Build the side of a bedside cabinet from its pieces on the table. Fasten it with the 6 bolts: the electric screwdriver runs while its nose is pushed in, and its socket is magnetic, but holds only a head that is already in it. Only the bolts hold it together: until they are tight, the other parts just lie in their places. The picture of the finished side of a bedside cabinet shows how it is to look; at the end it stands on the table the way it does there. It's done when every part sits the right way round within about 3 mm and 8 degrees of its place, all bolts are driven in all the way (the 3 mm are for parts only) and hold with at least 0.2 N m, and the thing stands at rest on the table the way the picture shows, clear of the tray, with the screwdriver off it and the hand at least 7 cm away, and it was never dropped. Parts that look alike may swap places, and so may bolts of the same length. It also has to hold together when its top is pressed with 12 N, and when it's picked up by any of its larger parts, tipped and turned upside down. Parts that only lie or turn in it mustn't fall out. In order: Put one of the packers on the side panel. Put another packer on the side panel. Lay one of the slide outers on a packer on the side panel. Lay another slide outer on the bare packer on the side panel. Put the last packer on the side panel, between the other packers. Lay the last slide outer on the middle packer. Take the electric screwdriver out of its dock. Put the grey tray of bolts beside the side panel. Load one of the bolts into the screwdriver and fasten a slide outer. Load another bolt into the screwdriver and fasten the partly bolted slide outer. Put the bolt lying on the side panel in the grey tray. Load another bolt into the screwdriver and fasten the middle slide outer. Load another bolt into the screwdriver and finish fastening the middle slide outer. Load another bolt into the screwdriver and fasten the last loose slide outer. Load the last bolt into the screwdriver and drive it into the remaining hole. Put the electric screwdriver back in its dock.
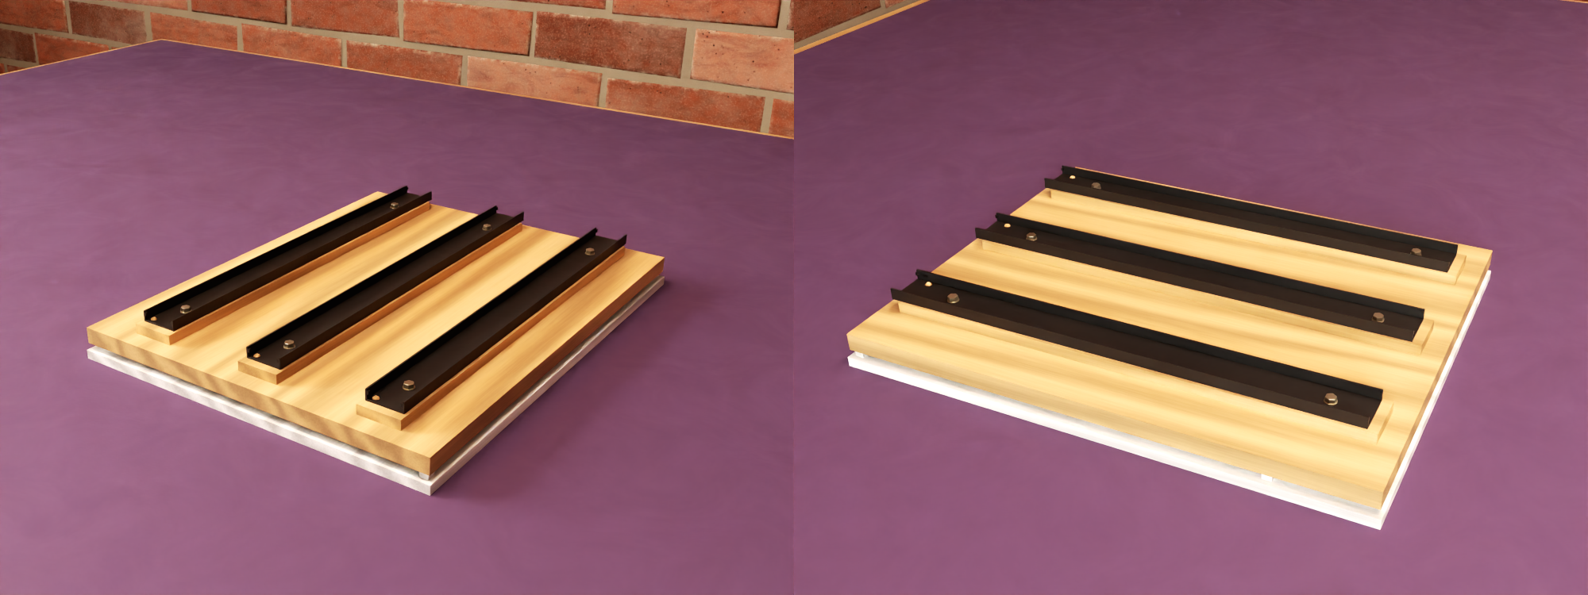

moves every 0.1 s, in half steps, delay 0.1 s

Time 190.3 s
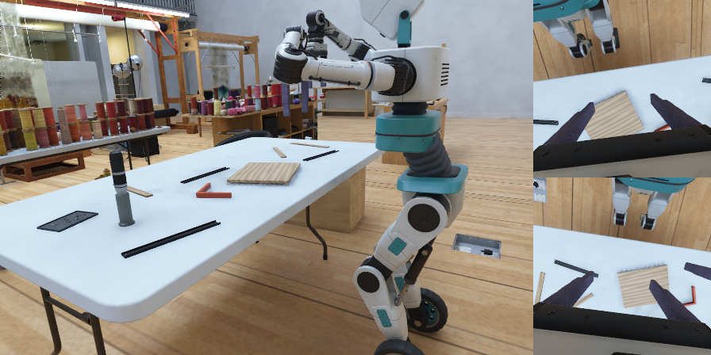C515 R554507646501600500446501416128e609472684 L526527584501600499446500416128e518487514

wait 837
R500500500500500500494
R503504507502506501500e510494506
R508510514502514501488e524486514
R517518529502526504500e541482525
R525526543503540507482e559478533
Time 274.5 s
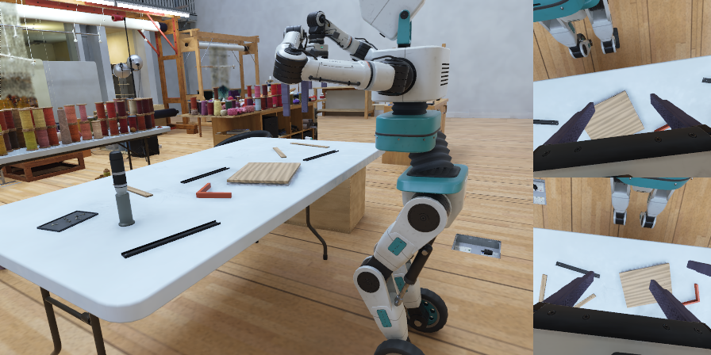C515 R555508647500600501441501419128e611471686 L526527584501600500446500416128e518487514

R531532556504554509500e576474537
R537536567505562510494e579484539
R541540571504566512500
R540542573503566514494
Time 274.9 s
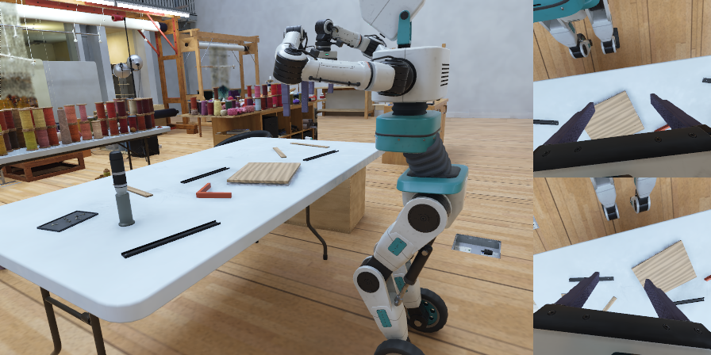C515 R561515659495600506415499447104e627467694 L526527584501600500446500416128e518488514

R540542573502566513500
R538542572501568514494e571522529
R538542572501566514500
R538542572500566516494
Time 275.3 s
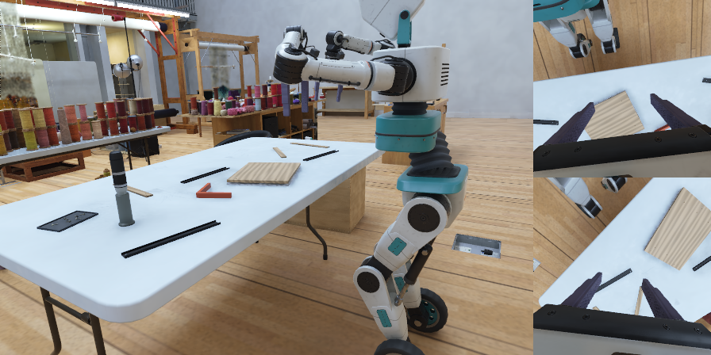C515 R570525675488599512401489497092e643472702 L526527584501600500446500416128e518487514

R538542572499566518500
R541540571498566520494
R543540573496564521500
R540542573496564521494
